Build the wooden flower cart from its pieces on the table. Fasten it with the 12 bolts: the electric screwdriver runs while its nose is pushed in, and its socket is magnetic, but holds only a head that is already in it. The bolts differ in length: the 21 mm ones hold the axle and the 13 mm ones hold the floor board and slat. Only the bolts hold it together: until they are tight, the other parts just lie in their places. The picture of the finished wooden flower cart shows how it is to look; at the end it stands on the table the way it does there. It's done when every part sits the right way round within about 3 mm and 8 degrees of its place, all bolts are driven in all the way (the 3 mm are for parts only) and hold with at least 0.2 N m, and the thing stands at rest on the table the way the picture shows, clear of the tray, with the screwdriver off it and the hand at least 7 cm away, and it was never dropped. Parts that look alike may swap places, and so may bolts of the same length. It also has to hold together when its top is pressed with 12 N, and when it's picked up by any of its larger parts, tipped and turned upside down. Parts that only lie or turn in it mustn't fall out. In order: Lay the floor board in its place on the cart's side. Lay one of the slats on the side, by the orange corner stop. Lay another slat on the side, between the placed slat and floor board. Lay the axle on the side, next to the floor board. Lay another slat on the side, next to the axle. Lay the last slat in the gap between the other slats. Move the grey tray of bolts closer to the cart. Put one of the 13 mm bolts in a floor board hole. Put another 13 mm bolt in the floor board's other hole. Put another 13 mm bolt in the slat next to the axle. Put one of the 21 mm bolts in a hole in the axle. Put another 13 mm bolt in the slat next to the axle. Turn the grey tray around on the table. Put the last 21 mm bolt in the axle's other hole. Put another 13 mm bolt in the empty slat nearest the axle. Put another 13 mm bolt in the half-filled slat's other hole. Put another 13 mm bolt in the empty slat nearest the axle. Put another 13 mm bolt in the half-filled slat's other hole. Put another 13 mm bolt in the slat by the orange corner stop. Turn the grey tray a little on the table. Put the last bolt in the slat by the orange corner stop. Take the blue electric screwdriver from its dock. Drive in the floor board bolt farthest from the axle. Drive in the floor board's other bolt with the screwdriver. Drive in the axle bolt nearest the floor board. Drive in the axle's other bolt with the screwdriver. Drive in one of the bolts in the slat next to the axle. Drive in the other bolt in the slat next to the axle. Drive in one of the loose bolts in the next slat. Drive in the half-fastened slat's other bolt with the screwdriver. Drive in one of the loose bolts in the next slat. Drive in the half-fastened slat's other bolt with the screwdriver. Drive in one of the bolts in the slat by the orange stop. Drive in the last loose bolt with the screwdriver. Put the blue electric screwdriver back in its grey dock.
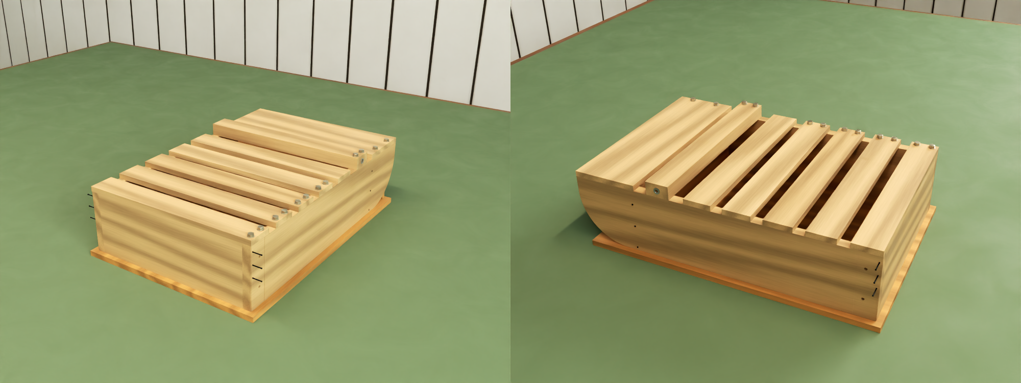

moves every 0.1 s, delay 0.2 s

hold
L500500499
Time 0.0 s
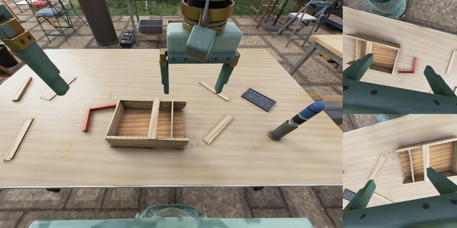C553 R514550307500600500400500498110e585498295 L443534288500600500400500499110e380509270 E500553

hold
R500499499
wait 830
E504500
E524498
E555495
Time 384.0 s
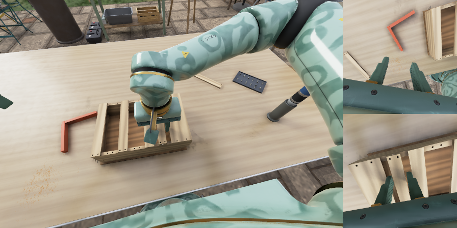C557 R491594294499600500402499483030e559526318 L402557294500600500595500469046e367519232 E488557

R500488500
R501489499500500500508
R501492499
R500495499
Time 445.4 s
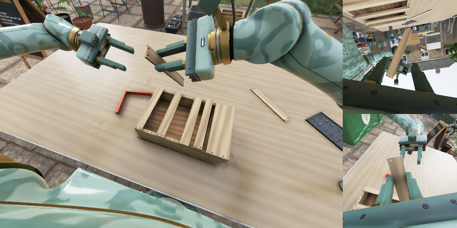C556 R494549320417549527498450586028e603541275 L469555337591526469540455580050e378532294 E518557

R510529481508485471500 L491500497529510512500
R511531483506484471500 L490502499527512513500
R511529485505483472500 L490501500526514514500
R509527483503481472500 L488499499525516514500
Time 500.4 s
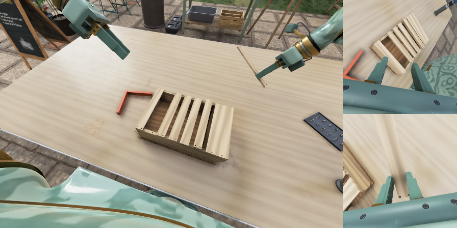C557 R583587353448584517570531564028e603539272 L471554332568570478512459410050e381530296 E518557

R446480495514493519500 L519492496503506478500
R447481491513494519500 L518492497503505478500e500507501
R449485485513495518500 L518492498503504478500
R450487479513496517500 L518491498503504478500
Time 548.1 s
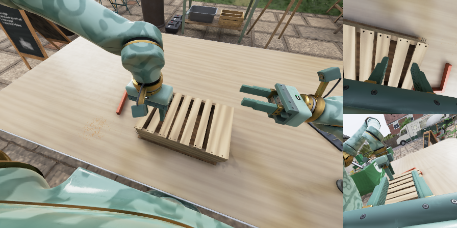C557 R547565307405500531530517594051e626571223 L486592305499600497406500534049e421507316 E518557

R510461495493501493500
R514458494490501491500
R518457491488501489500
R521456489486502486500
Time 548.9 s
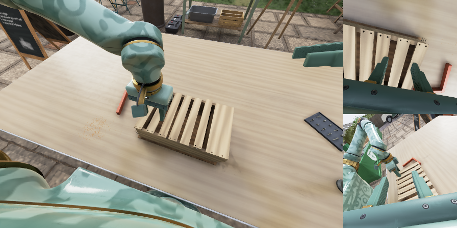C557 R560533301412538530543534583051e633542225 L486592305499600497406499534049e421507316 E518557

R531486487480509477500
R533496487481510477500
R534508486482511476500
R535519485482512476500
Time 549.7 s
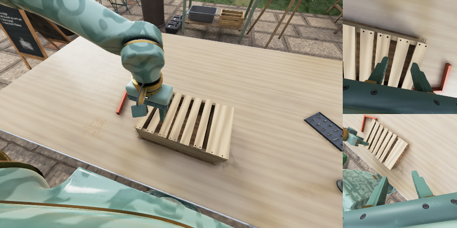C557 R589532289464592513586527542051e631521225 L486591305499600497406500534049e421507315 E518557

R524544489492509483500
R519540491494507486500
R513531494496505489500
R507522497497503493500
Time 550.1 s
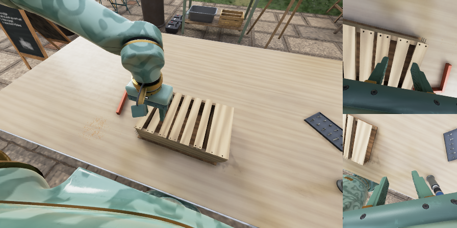C557 R601551284491600504596508526051e632524220 L486591305499600497406500534049e421507315 E518557

R503513498498502496500
hold
hold
hold
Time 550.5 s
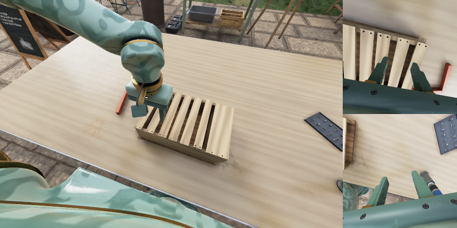C557 R604559283501600500598499521051e632526220 L486591305499600497406500534049e421507315 E518557

hold
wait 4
B500497500
B500487500
B500474500
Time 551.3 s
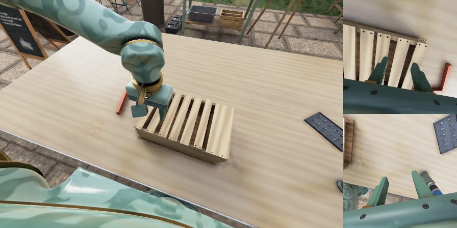C557 R604559283501600500598499521051e633526220 L486591305499600497406500534049e421507315 E518557

B500463500
B500455500
B500451501
B500451501
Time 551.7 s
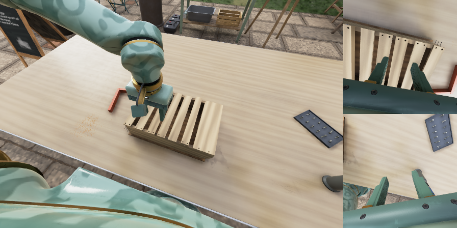C557 R608555281501600500598499521051e637522219 L490587303499600497406500534049e425503313 E518557

B500455500
B500463500
R499499500 B500475500
B500488500
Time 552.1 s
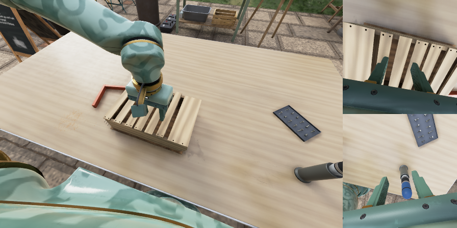C557 R608557284500600500598500521051e637523221 L491589305498600498406499534049e425505316 E518557

hold
hold
hold
hold
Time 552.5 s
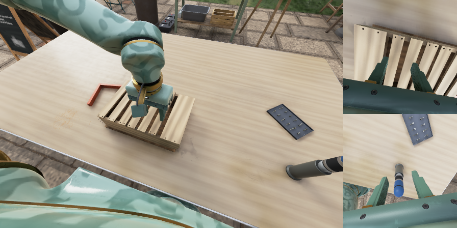C556 R605552288501600500598499519051e632519224 L487585311499600497407500535049e423500323 E518557

hold
hold
hold
hold
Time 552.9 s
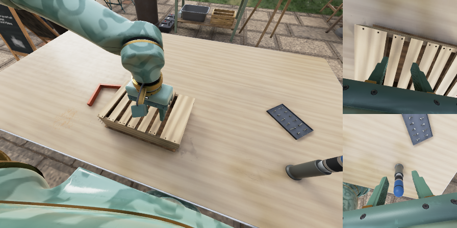C556 R605552288501600500598499519051e632519224 L487585311499600497407500536049e423500323 E518557

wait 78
R501501501 L500497499
R502504503 L500493500
R504508506500499500500 L498488501500497500500
R506513509500498500500 L496483502500494500500
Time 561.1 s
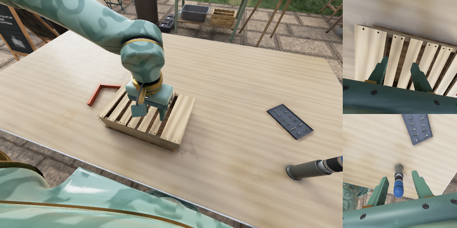C556 R605553289501600500598500519051e632519225 L488583311499600498407499536049e422500323 E518557

R507517512500497500500 L493477504500488500500
R508521513500497500507 L490473506500481500500
R509521514501497500500 L487471509501475501500
R510519515501497500523 L485472511501471501500
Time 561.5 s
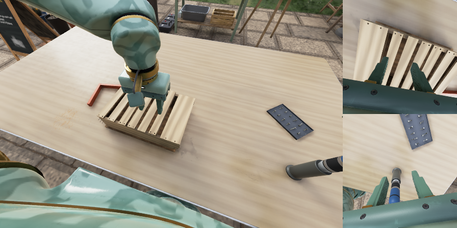C556 R609561293500600499597500523058e632522227 L485574313499600497402500518049e416496319 E518557

R510518516 L484474512500468501500
R510518516500498499522 L483475512500468501500
R510519517501497499500 L483477511501468501500
R509519516501497500507 L484480511501468501500e483506493
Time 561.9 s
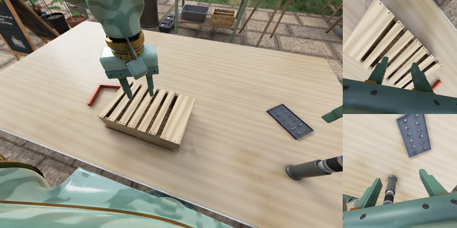C556 R613569300500600499596500527103e632525231 L478562319499600498404499473049e407494313 E518557

R509519516501497500500 L484483512501468501500
R509519516500497500500 L483486513501468501500
R509520515500497500500 L483487513501468500500e486509495
R509521515501497500500 L483488512500468500500
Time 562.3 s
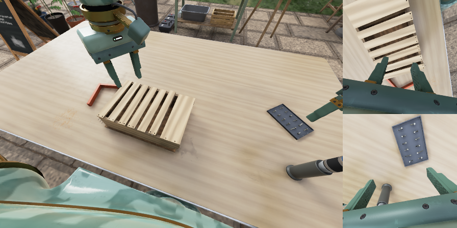C556 R617577307500600499595500531110e631527236 L471555324499600499428498431049e401496310 E518557

R510521516501497499500 L483490513500468501500
R511520516501498499500 L484491514501468501500
R511520515501498500500 L484494513501468500500
R511520514501497500500 L483497512501468500500e490513499
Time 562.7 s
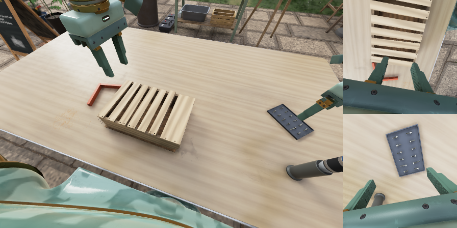C556 R622587314501600499594500535110e629531242 L464550330500600499468499405049e395499308 E518557

R508519512 L482499512500468501500
R505516509500498500500 L482501512500468501500
R503514505 L483502511501468500500
R501513502 L483503512501469500500
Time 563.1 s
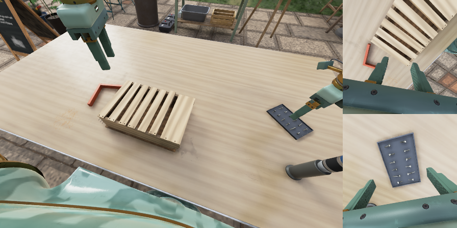C556 R625596320500600499592500538110e627535247 L457550336500600499516499401049e391504307 E518557

R500511501501500499500 L484505510500472500500
R500510500 L486506508500475501500
R500507499 L490505506501481501500
R500504499 L494504504501488500500
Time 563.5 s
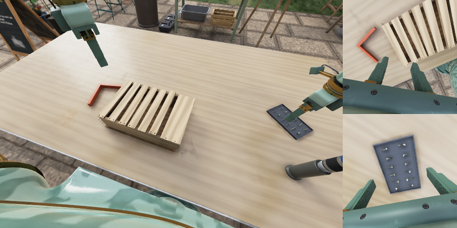C556 R626601320501600500592500539110e627538248 L450552341500600499556499417049e388508305 E518557

L497503502500494500500
L498501500
hold
R500500499 L500499499
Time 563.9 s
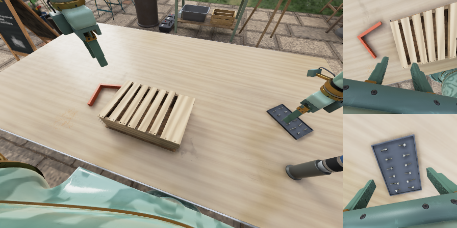C556 R626602320501600500592499539110e627538248 L448554342500600499566500425049e387509305 E518557

hold
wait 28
R499502500
R499506499
R499513499
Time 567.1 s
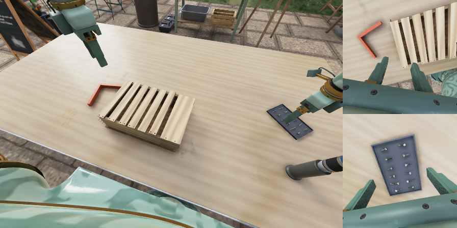C556 R626602320501600500592499539110e627538248 L448554342500600499565500424049e387509305 E518557

R499517500
R499516501
R499513501
R500509500
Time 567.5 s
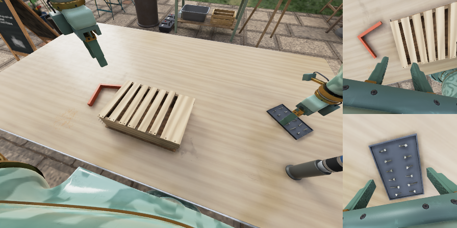C556 R625608320501600500592500539110e626542249 L448554342500600499565500424049e387509305 E518557

R501504500
R501501500
hold
hold
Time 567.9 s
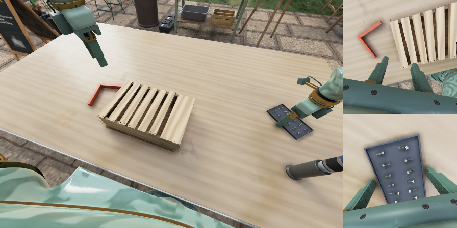C556 R626612321501600500592499539110e626543249 L448554342500600499565500424049e387509305 E518557

R500499499500500500460
R500499499500500500460
R500499499500500500460
R499499499500500500490
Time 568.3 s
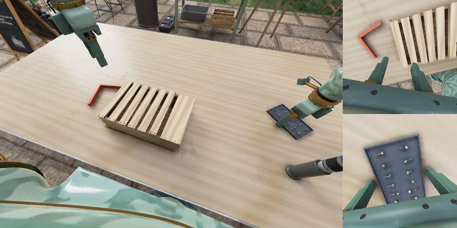C556 R626612321501600500592499539096e626543249 L448554342500600499565500424049e387509305 E518557

R499499499500500500490
R499499499500500500490
hold
hold
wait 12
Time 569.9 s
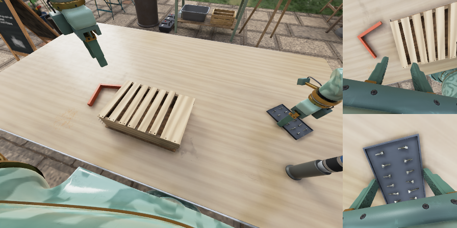C556 R625612320501600500592499539096e626543249 L448554342500600499565500424049e387509305 E518557

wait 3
R500497500
R501495500
R501488500
R501479501
R501469502
R502460501
R502457500
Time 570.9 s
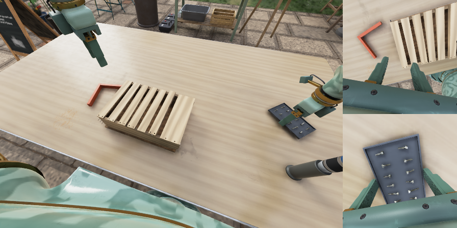C556 R626607320501600500592500539096e626539249 L448554342500600499565500424049e386509305 E518557

R500459500
R498467500
R498476499
R498486498
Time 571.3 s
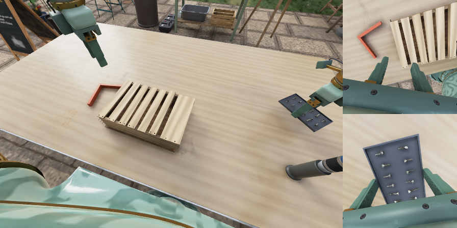C556 R627591321501600500592499539096e626532248 L448554342500600499565500424049e387509305 E518557

hold
R500496499
hold
hold
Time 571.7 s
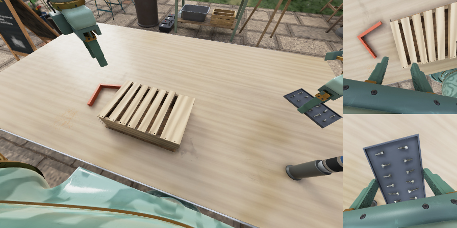C556 R626587321501600500592500539096e627531248 L448554342500600499565500424049e387509305 E518557

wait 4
B500503500
B500512500
B500523500
B500534500
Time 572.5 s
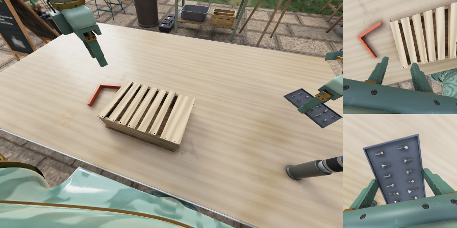C556 R626587321500600500592500539096e625531248 L448553342500600499565500424049e385509306 E518557

B500544499
B500551499
B500556499
B500560499
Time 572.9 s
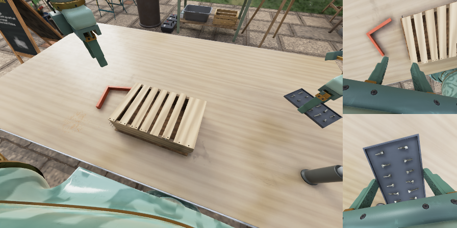C557 R620590316500600500592500540096e619533244 L442556335500600499567500425049e378511297 E518557

B500561499
B501558500
B501553500
B500546499
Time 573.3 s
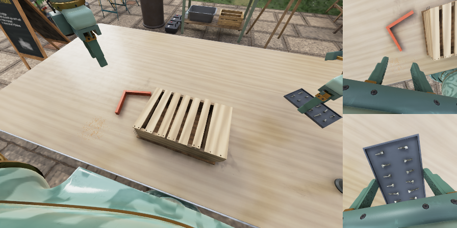C557 R618594318501600500592499540096e617538247 L440561337500600499567500425049e376516300 E518557

B500537499
B500527500
B500516500
hold
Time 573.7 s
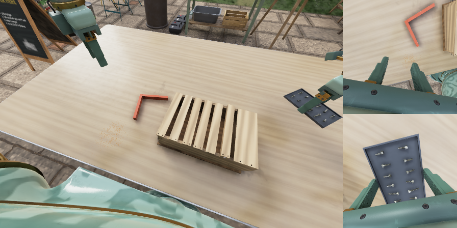C557 R623589312501600500592499539096e624533239 L445556332500600499566499425049e383511295 E518557

hold
hold
hold
hold
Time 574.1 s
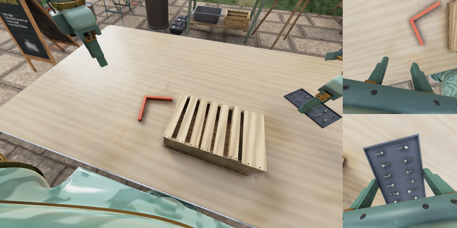C557 R623588318501600500591500541096e625532245 L445554336500600499567500426049e384510297 E518557

hold
hold
hold
hold
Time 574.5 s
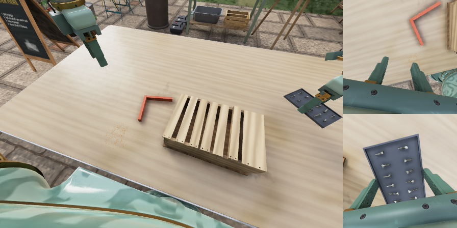C557 R623588318501600500591500541096e625532245 L445555336500600499567500426049e384510297 E518557

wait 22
R499497499500499500500
R499497499500497500500
R498499499500494500500
R498500500500490500500
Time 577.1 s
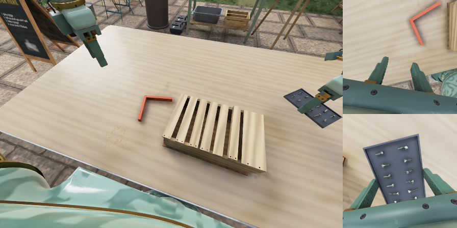C557 R623588318501600500591500542096e625532245 L444555336500600499567500426049e384510297 E518557

R497502500500487500500
R496502500500485500500
R496503501500483500500
R496503502500482500500
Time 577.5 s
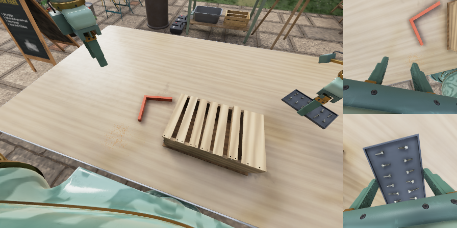C557 R622591318500600500581500558096e624532246 L444555336500600499567500426049e384510297 E518557

R496503502500483500500
R497502501501483500500
R497502501501483500500
R497502501500483500500
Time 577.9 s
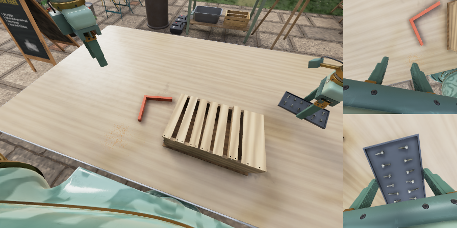C557 R620594319500600500563500578096e624533247 L444555336500600499567500426049e384510297 E518557

R496502502500483500500
R496503501500483500500
R497503501500482500500
R497503502500482500500
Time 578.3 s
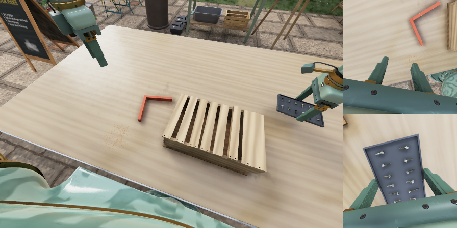C557 R619597320500600500540500592096e623534248 L444555336500600499567500426049e384510297 E518557

R497503502500483500500
R496503501500483499500
R497503500500483499500
R497503500500483500500
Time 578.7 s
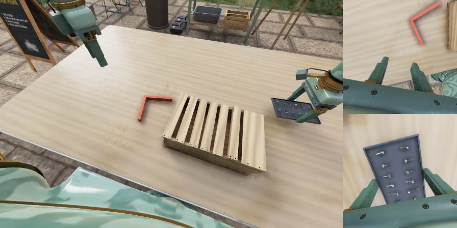C557 R618600321500600500514500599096e623534249 L444555336500600499567500426049e384510297 E518557

R497504501500484500500
R497505501500485500500
R497506500500487500500
R497507500501490500500
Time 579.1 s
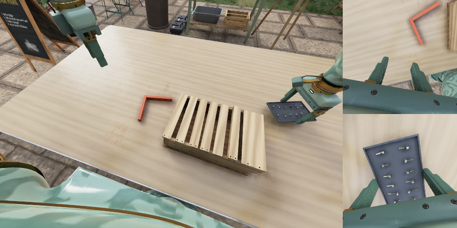C557 R617603322500600499489501599096e622536251 L444555336500600499567500426049e384510297 E518557

R498508499501494500500
R498509499500497500500
R499509499
R499508499
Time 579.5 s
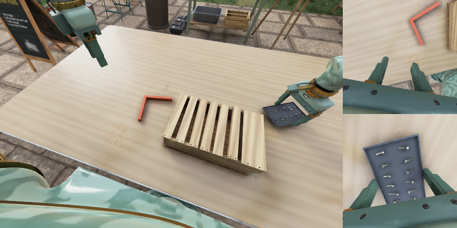C557 R616608322500600500479500598096e621538251 L444555336500600499567500426049e384510297 E518557

R500506499
R500502499
R499499500
R500498500
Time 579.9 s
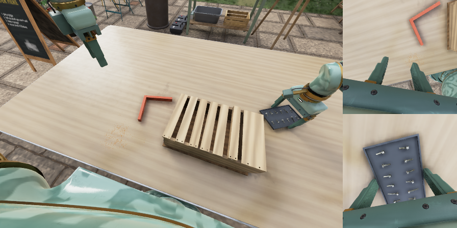C557 R616613322500600500478500598096e621540252 L444555336500600499567500426049e384510297 E518557

R500498500
hold
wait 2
R500498499
hold
